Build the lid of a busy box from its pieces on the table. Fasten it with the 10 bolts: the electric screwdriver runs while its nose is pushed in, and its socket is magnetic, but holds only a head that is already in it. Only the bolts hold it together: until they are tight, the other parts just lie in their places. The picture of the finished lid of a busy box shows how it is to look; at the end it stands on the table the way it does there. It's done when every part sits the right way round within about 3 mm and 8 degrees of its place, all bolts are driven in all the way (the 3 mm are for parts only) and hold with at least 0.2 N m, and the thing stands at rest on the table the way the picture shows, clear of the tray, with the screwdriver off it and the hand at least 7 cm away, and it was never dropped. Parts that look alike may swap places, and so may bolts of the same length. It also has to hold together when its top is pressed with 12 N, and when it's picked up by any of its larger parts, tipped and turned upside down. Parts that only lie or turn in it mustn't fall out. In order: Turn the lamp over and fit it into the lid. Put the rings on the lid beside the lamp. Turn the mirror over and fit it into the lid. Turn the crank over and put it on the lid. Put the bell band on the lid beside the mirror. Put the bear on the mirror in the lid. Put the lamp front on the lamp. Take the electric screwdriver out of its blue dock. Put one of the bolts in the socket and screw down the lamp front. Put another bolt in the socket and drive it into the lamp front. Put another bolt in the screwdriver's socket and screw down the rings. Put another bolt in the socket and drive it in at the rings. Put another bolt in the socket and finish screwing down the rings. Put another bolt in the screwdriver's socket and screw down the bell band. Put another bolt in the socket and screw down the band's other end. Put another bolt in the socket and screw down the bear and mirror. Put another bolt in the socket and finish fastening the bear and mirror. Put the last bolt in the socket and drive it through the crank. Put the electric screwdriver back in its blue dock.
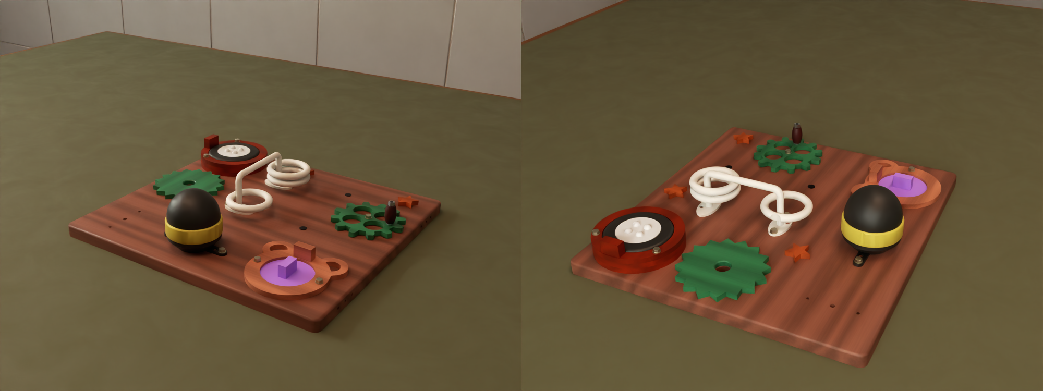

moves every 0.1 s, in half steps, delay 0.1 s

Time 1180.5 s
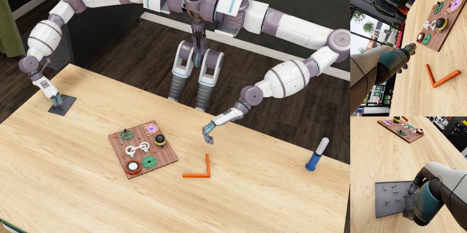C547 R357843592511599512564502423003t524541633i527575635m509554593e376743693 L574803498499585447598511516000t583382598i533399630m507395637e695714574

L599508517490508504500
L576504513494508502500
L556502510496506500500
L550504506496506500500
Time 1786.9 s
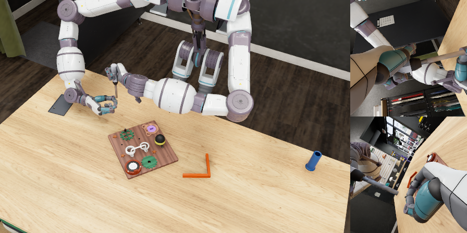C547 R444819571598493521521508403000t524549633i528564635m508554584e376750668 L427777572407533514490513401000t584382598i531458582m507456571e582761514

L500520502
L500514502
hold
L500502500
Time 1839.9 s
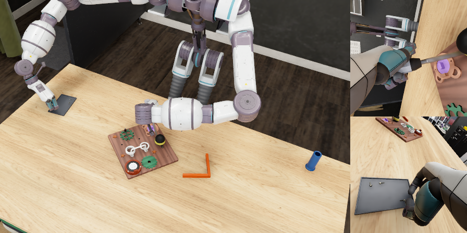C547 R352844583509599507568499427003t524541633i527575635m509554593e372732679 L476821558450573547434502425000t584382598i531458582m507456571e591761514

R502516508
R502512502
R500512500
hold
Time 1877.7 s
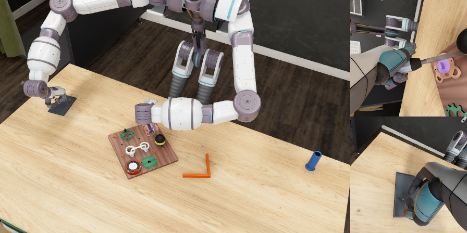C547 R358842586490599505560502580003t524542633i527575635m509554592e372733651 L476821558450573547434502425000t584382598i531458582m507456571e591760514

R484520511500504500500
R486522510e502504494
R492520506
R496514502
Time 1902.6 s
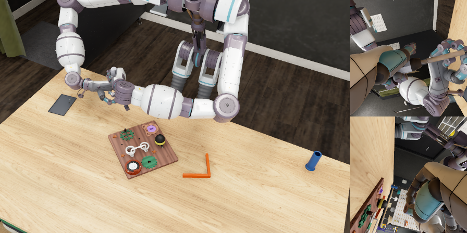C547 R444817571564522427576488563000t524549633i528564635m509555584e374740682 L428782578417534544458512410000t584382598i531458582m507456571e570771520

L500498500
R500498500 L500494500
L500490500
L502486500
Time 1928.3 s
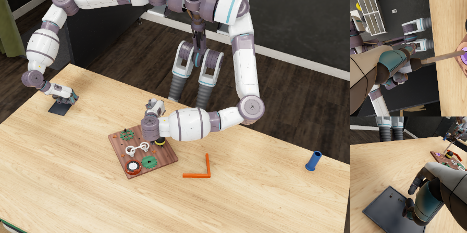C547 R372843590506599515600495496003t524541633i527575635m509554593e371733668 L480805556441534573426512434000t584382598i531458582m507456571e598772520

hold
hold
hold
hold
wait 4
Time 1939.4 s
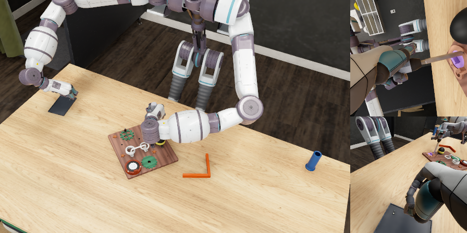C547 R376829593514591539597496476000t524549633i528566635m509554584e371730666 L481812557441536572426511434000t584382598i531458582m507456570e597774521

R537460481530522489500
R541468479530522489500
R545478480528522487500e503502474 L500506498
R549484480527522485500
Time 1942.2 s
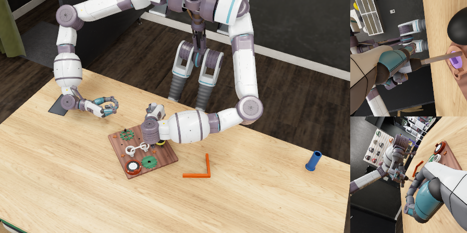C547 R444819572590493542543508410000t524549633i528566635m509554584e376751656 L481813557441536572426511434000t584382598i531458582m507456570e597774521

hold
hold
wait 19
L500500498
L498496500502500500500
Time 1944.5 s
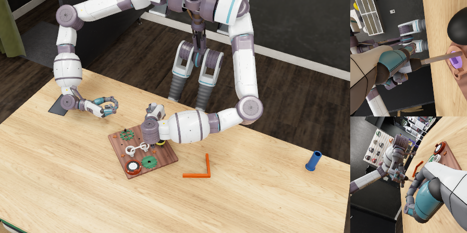C547 R444819571590493542543508410000t524549633i528566635m509554584e376751656 L481812557441536572426511434000t584382598i531458582m507456570e597774521

L486502508494500490500
L469512519485500477500
R500500500 L459520525479500469500
L459526527479500465500
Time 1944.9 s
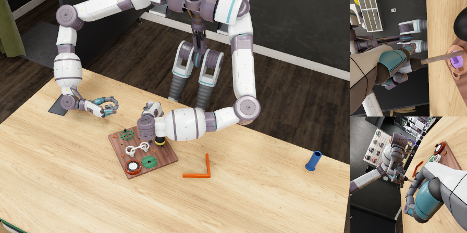C547 R444819571590493542543508410000t524549633i528566635m509554584e376751656 L476815559447550569428515433000t584382598i531458582m507456570e590771519

L463530525479500465500
L467530523479500467500e436476490
L479520515485500479500
L492506506
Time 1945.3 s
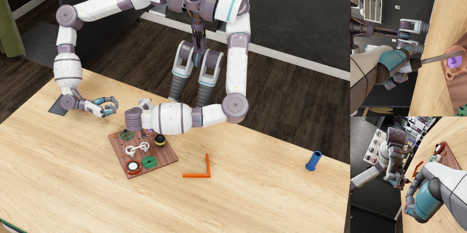C547 R444819571590493542543508410000t524549633i528566635m509554584e377751656 L470821564460569560431521430000t584382598i531458582m507456571e578767517

L502496500
L502492498
L500492500
hold
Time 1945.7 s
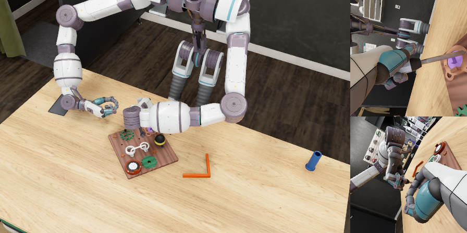C547 R444818571590493542543508410000t524549633i528566635m509554584e377751656 L470820564460569560431521430000t584382598i531458582m507456571e578767517

L500496500
hold
hold
L500500500
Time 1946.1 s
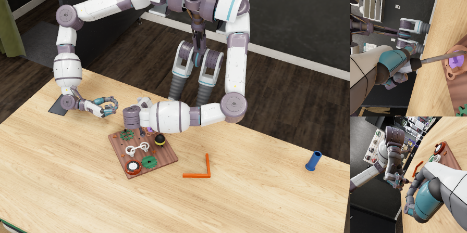C547 R444819571590493542543508410000t524549633i528566635m509554584e376751656 L470819564460569560431521430000t584382598i531458582m507456571e578767517

hold
hold
hold
hold
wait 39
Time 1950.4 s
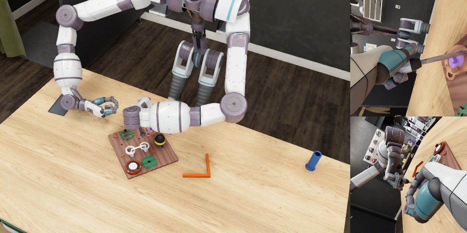C547 R444819571590493542543508410000t524549633i528566635m509554584e377751656 L470820564460569560431521430000t584382598i531458582m507456571e578767517

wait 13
L500496500
L500488502
L498474502
L494452504
L490430506
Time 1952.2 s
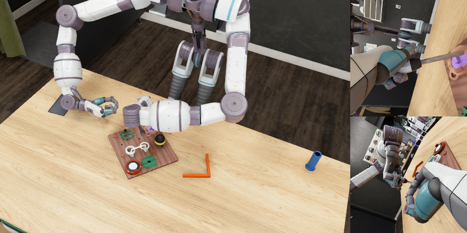C547 R444819571590493542543508410000t524549633i528566635m509554584e377751656 L469815564460569560432521430000t584382598i531458582m507456571e578765516

L480418509502496504500
L470414511504492508500
L455418514506490512500
L443420516507486516500
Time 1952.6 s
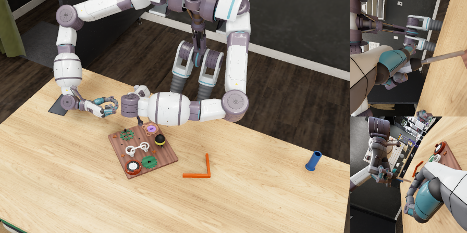C547 R444819571590493542543508410000t524549633i528566635m509554584e377751656 L463798566454566559434519427000t584382598i531458582m507456571e577761514

L437424518509484518500e484494499
L437422516509484518500
L437422516507484520500
L437424518507484520500
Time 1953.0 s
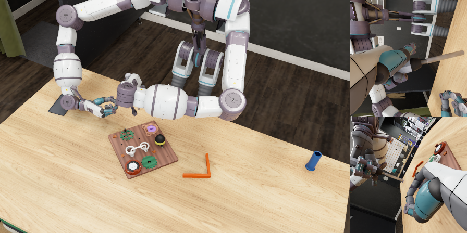C547 R444819571590493542543508410000t524549633i528566635m509554584e377751656 L449781570440556557440515422000t584382598i531458582m507456571e573759514

L435426516509484520500
L433426514509482520500
L439432516507484518500
L447436516507486516500
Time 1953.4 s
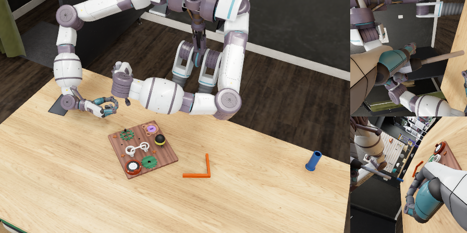C547 R444819571590493542543508410000t524549633i528566635m509554584e377751656 L436766573427544553447512416000t584382598i531458582m507456571e567760515

L457446515506488514500
L468458511506490512500
L478472507504492508500
L486484504
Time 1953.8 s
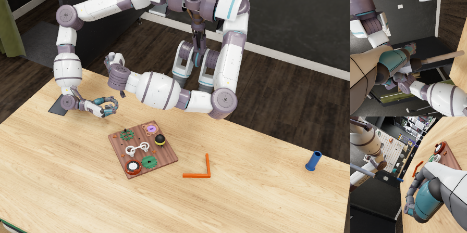C547 R444819571590493542543508410000t524549633i528566635m509554584e377751656 L429757575421536549451511414000t584382598i531458582m507456571e564760516

L494492502500498502500
hold
hold
hold
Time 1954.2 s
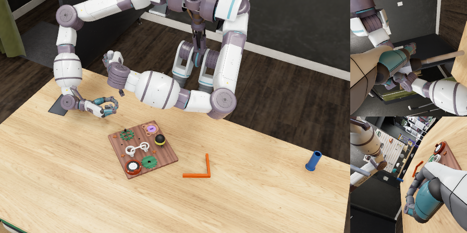C547 R444819571590493542543508410000t524549633i528566635m509554584e377751656 L427756575420534548452511413000t584382598i531458582m507456571e563761516

hold
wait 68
R500500500500498500500 L500506502
R500500500500494500500 L500514502
R500500498500490500500 L500530504
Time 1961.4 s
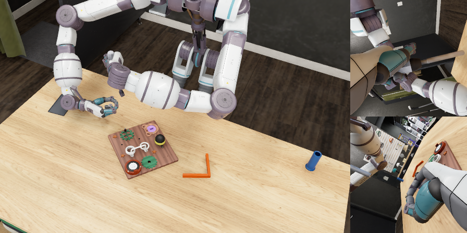C547 R444819571590493544544508411000t524549633i528566635m509554584e377751655 L427757576420535548452511413000t584382598i531458582m507456571e563761516

R500498498500486500500 L500544508
R502498498500486500500 L500558512
R502498500500488500500 L500564514
L500564514
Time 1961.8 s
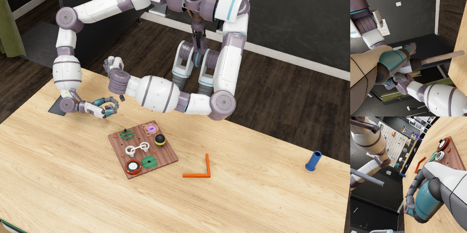C547 R444818571586493551552508415000t524549633i528566635m509554584e377751651 L427769578420534549452511413000t584382598i531458582m507456571e564767519

L500558514498498498500
L500540510
L502524506498500498500
L502512500
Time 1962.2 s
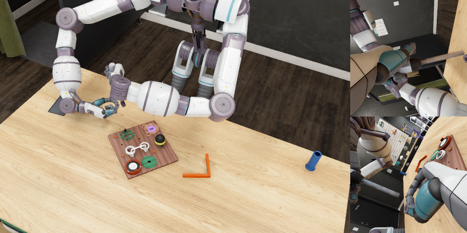C547 R444818572585493552552508415000t524549633i528566635m509554584e378751650 L427777580419535548453511412000t584382598i531458582m507456571e565771521

hold
L500500500
hold
hold
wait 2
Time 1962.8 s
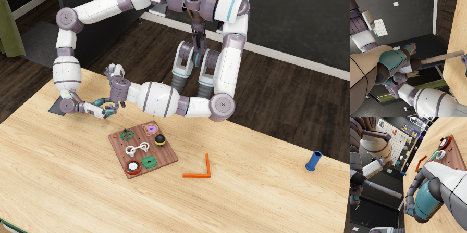C547 R444818572585493552552508415000t524549633i528566635m509554584e378751650 L427778580420535548453511413000t584382598i531458582m507456571e565772521

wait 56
L504502498
L506504496500502498500
L508508496
L508510496500502500500
L506510496500502500500
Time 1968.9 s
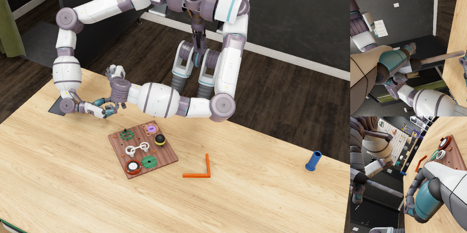C547 R444818572585493552552508415000t524549633i528566635m509554584e378751650 L428780579420535549452511413000t584382598i531458582m507456571e566772522

L502508498
L500504498
hold
L500500498
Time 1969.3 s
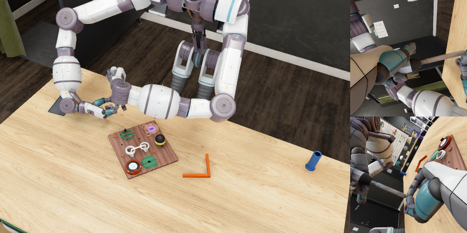C547 R444818572585493552552508415000t524549633i528566635m509554584e378751650 L429781579420535550451511414000t584382598i531458582m507456571e566773522

hold
L502500500
hold
L502500502
L500500502
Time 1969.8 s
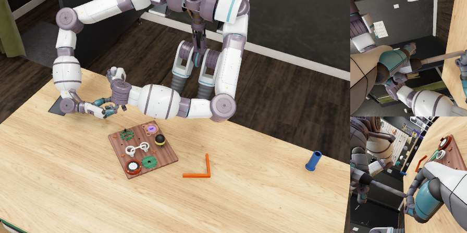C547 R444818572585493552552508415000t524549633i528566635m509554584e378751650 L429781579420535550451511414000t584382598i531458582m507456571e567773522

hold
L500500500
L500500498
L500502498
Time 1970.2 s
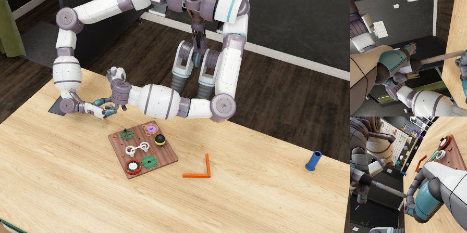C547 R444818572585493552552508415000t524549633i528566635m509554584e378751650 L429782579420535550451511414000t584382598i531458582m507456571e566773522

hold
L500502500
L500502500
L500504500
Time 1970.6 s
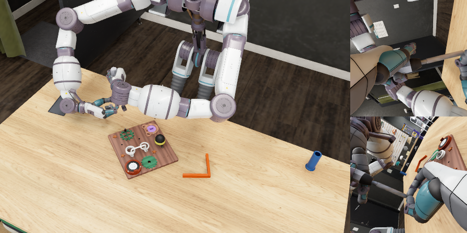C547 R444819572585493552552508415000t523549633i528566635m509554584e378751650 L429782579420535549451511413000t584382598i531458582m507456570e566773522

hold
hold
Rt502502499 L500498500
L500494500
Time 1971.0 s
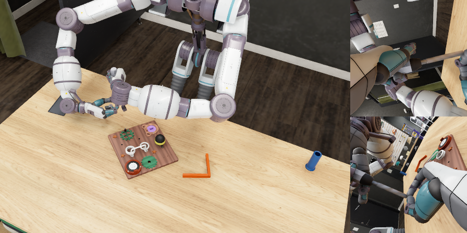C547 R444819572585492552553508415000t523549633i528566635m509554584e378751650 L429782579421535549451511413000t584382598i531458582m507456570e566773522

L500490500
L500486500
R500500500 L500478500
L500472500
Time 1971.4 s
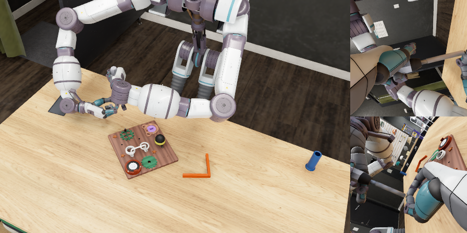C547 R444818572585493552552508415000t524549633i528566635m509554584e378751650 L428780579420535549451511413000t584382598i531458582m507456570e566773522

L500470500
L500474500
L500482500
hold
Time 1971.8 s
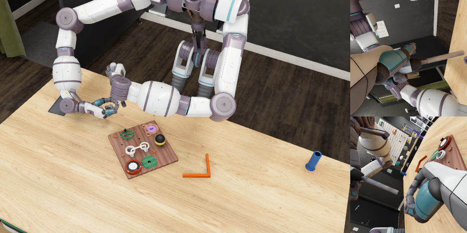C547 R444818572585493552552508415000t524549633i528566635m509554584e378751650 L428775579420535549451511413000t584382598i531458582m507456570e566770520

hold
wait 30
Rt500501500
hold
hold
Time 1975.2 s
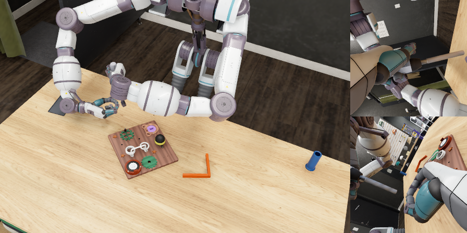C547 R444818572585493552552508415000t524549633i528566635m509554584e378751650 L428775579420535550451511414000t584382598i531458582m507456570e566770520

Ri500498499
hold
Rt500502499
hold
hold
